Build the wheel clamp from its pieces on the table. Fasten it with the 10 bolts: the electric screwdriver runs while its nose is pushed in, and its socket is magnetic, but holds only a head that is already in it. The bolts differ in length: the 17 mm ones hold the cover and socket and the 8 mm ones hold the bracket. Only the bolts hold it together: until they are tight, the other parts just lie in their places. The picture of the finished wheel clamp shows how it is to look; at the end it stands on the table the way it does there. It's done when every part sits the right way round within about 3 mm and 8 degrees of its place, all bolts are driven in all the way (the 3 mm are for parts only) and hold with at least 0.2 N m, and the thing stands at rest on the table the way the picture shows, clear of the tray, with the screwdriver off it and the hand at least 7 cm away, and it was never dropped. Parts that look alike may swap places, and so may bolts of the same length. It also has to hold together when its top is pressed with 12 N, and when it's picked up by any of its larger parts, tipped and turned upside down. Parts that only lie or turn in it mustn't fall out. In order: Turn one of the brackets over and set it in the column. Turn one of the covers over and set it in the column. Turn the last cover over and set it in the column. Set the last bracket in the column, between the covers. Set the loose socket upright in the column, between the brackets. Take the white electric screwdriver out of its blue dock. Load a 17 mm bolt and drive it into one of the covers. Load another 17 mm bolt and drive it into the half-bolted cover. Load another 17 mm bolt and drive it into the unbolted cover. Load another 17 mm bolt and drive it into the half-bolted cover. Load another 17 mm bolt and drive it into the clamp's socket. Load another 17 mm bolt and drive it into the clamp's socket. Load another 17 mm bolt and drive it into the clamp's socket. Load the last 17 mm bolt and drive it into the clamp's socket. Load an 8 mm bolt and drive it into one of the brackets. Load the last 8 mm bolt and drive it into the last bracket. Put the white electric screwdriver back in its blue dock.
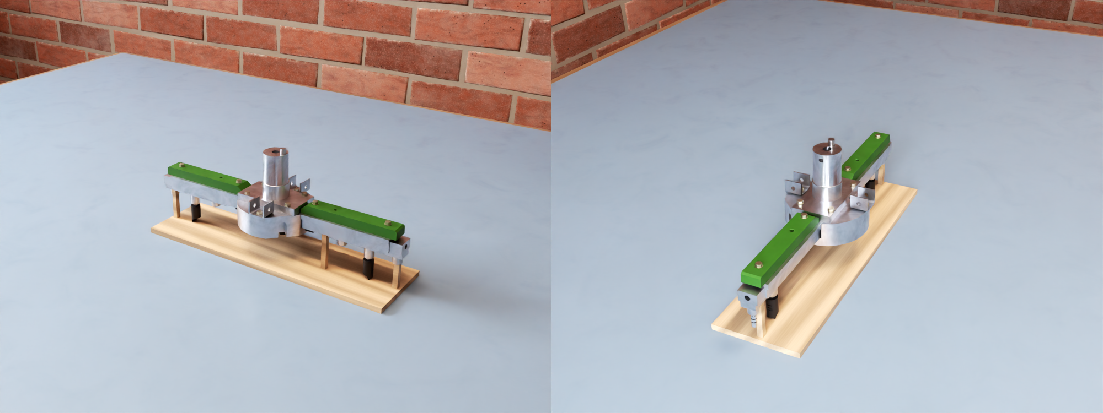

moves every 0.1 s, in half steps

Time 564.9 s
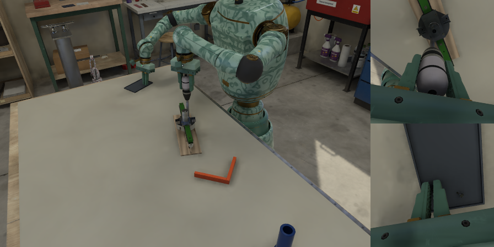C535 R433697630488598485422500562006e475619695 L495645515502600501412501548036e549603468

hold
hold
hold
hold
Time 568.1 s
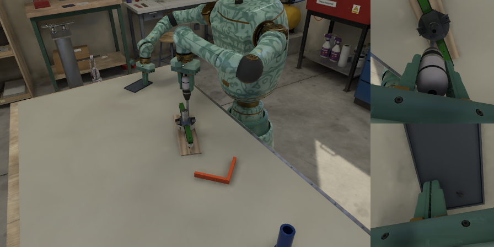C535 R433697630488598485421500562001e476619695 L495645515502600501412501548036e549603468

hold
hold
hold
hold
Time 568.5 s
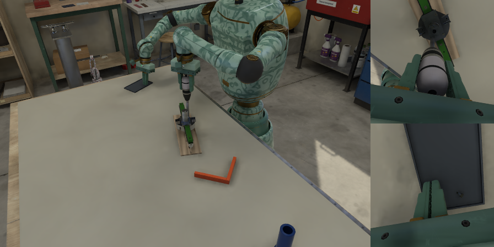C535 R433697630488598485422500562001e475619695 L495645515502600501412501548036e549603468

hold
hold
hold
hold
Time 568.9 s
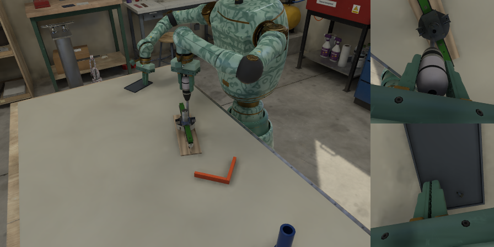C535 R433697630488598485422500562002e475619695 L495645515502600501412501547036e549603468

L500506500500502500500
hold
hold
hold
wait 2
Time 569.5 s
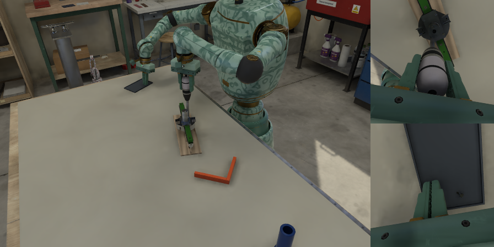C535 R433697630488598485422500562002e475619695 L495645515502600501412501548036e549603468

R500490500
R500470498 L500508500
R507454478488502492500
R519452449473508481500
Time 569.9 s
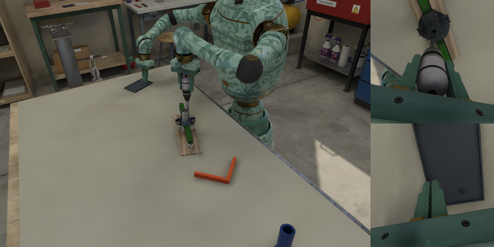C535 R434690627492597479423507563002e476618696 L495645515502600501412501548036e549603468

R526458425463514471500
R533468409457518463500
R535474401457524457500
R535474403461530455500
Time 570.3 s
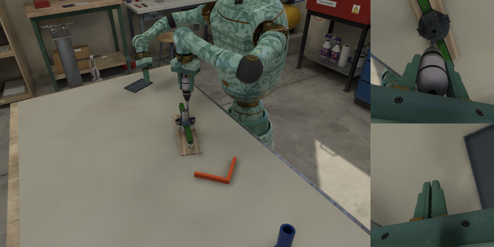C535 R441683606513586451441546566002e474621693 L495645515502600501412501548036e549603468

R533476407469534451500
R531478413477536449500e485528468
R528480419483536448500
R528480423490538446500
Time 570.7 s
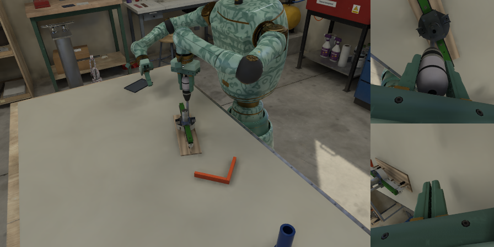C535 R448678587527569433483572567002e471627686 L495645515502600501412501548036e549604468

R526482429494538446500
R524482435500536446500
R522484439504534446500 L500508500
R522484441508534446500
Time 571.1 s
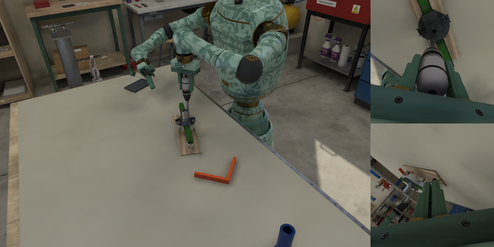C535 R453674573534557425531568566002e469633678 L495645515502600501412501548036e549604468

R520484443510532444500
R518484444512532444500
R518486446516532446500
R517488448518530446500
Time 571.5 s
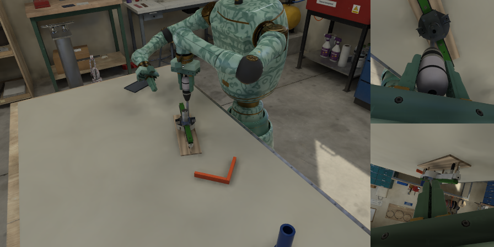C535 R456670560537550422570540559002e467636671 L495645515502600501412501548036e549604468

R515488452518530446500
R515490456518528446500
R513490462515524456500
R509492472513518468500
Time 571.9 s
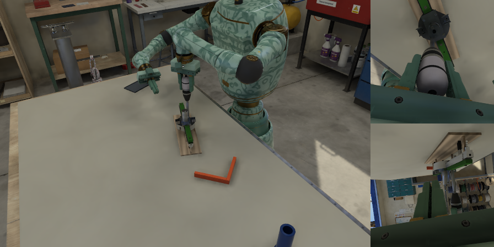C535 R459668551539546420589505546002e466638664 L495645515502600501412501548036e549604468

R504496484507510482500
hold
hold
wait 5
L502508500
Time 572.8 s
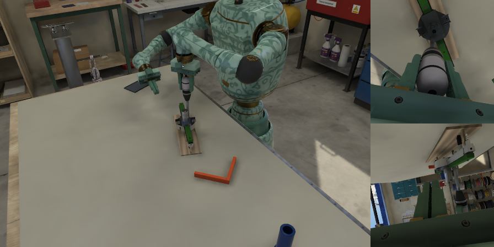C535 R459668550539545420590500544002e465638662 L495645515502600501412501548036e549604468

hold
hold
hold
hold
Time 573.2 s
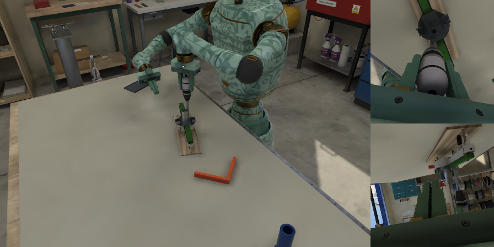C535 R459668550539545420590500544002e465638663 L495645515501600501412501548036e549604468

hold
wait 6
L500506498
L500500498
L502492500
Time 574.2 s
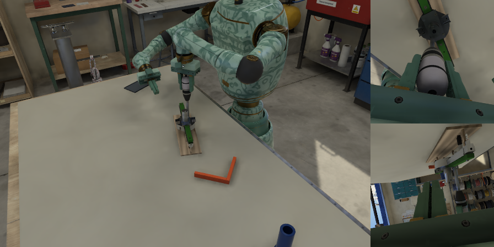C535 R459668550539545420590500544002e465638663 L495645515502600501412501548036e549603467

L502494500
hold
R502498500
hold
hold
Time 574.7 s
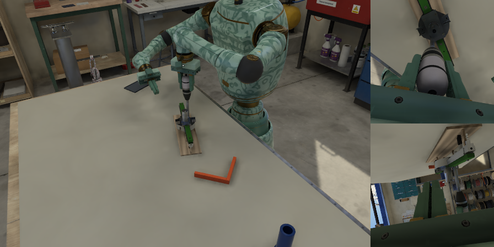C535 R459668550539545420590500544002e465638663 L495644515502600502412501548036e549603467

hold
L502500500
L502504500
L500508500
L500512500
L500512500
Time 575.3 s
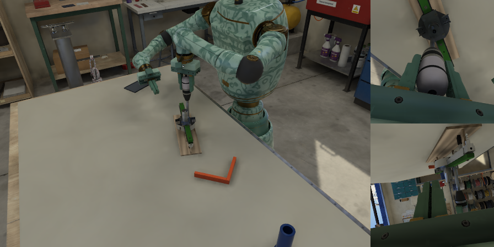C535 R459668550539545420590500544002e465638662 L495645515502600501412501547036e549604467

hold
hold
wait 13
L502506500
L502500500500496500500
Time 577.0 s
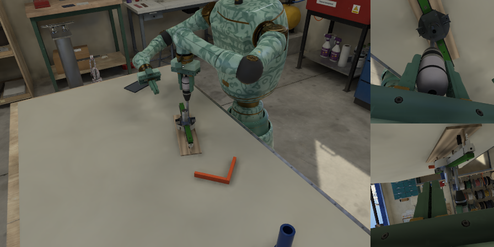C535 R459668550539545420590500544002e465638662 L495645515502600501412501548036e549604467

L502490500500492500500
L502478500500492500500
L500472500
L500476500
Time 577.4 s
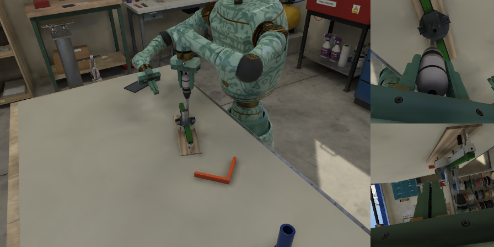C535 R459668550539545420590500544002e465638663 L495642515501600501410501543036e549602468

L502490502
hold
hold
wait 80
L500490500
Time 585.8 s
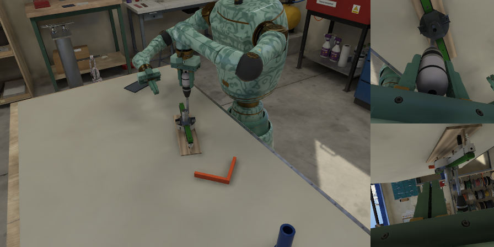C535 R459668550539545420590500544002e465638662 L495641515501600501410501544036e549601468

L500472500
L500454500
L500442502
L492440510500498500500
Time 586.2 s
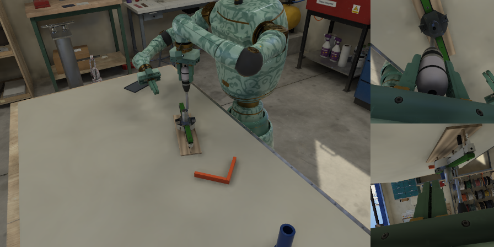C535 R459668550539545420590500544002e465638662 L495633515501600501410501544036e548596468

L475448527500496500500
L457460547500494500500
L442476558500494502500
L436488564500492502500
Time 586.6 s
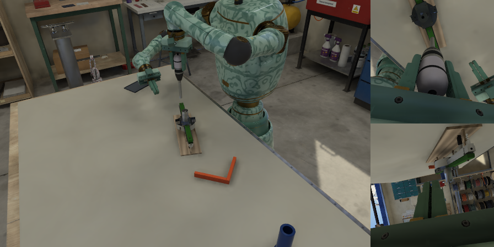C535 R459668550539545420590500544002e465638662 L486624524502600502408501540036e538590476

L436492566500492502500
L436492566498492502500
L434492568500492502500e440498572
Re496494500 L436492568500492502500
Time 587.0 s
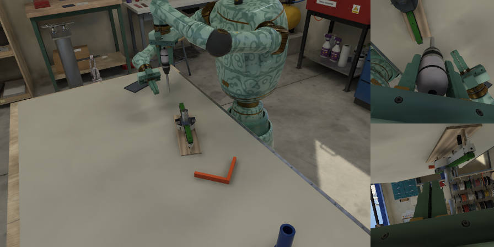C535 R459668550539545420590500544002e465639663 L472623538502600501406501534036e524588491

L438494564500492502500
R500496500500500500500 L446492554500492504500
L461496541
L473496523500498502500
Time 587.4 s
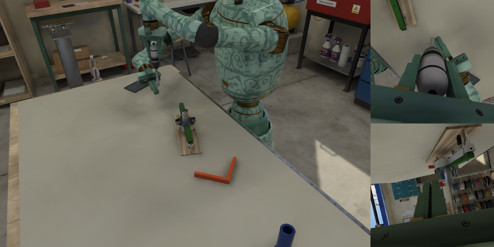C535 R459668550539545420590499544002e465638662 L461622550501600501404501530036e516586507

R502498500 L488496510
hold
hold
hold
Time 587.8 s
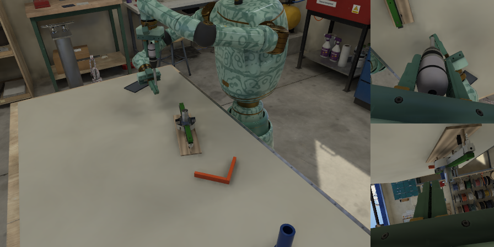C535 R459668550539545420590499544002e465637663 L459622551501600501404500529036e515586509

hold
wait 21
R500486500
R500472500
R500468502
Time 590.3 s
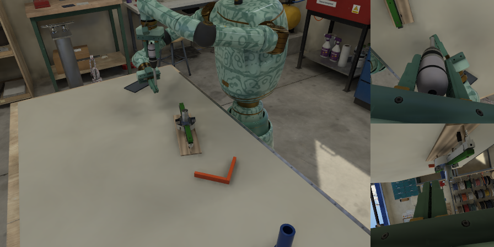C535 R458665550539545420590499544002e464636663 L459622551501600501404500529036e515586509

R502474502
R502484500
R500492500
hold
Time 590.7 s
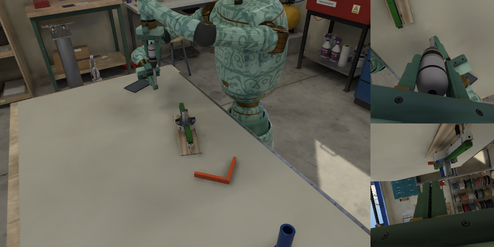C535 R458661550539545420590499544002e464635663 L459622551501600501404500529036e515586509

hold
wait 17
R502498500
R504496500
R504494500
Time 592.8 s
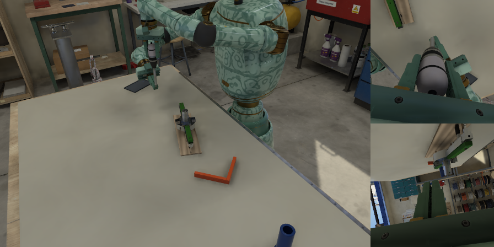C535 R459661550539545420590499544002e464635663 L459622551501600501404500529036e515586509

R502494500
R500494500
R500494500
hold
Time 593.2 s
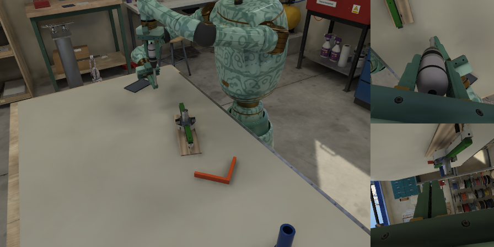C535 R458660550539545420590499544002e463634663 L459622551501600501404500529036e515586509

hold
hold
R502500502
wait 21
R502498500
R502496498
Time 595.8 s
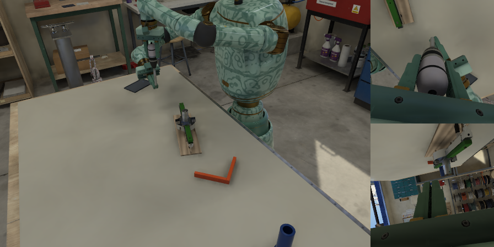C535 R459660550539545420590499544002e463634663 L459622551501600501404500529036e515586509

hold
hold
L502498500500504500500
L502498500500514500500
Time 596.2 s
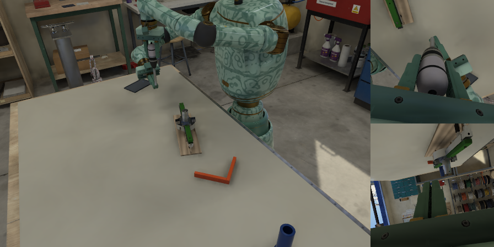C535 R459660549539545420590499544002e463634663 L459622551500600501405500532036e515586509

L502496500500514500500
L502496502500496500500
L502496502500480500500
R502498500 L502498502500474500500
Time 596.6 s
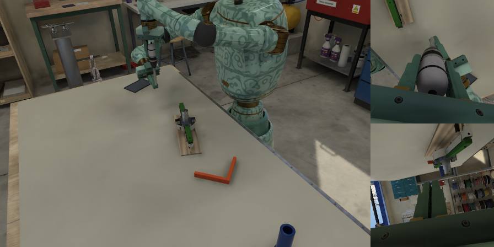C535 R459660549539545420590499544002e463634663 L459622552500600501404500527036e515585509

L502498500500474500500
L502498500500476500500
L502496500500480500500
L502496500500490500500
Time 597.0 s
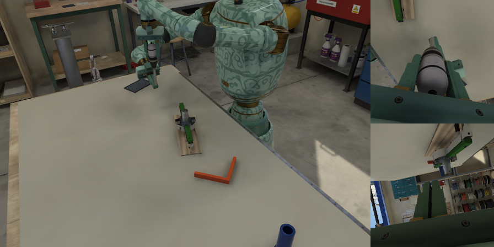C535 R459660549539545420590499544002e463634663 L459622551500600501401500511036e515586509

hold
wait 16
R500498502
R500496502
R500496502
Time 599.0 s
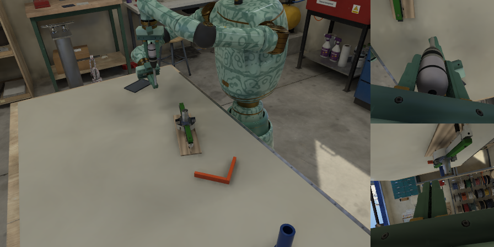C535 R459660549539545420590499544002e463634663 L459622552500600502401500511036e515586509

hold
L504498500498512500500
L504498500498528500500
L502498500498536498500
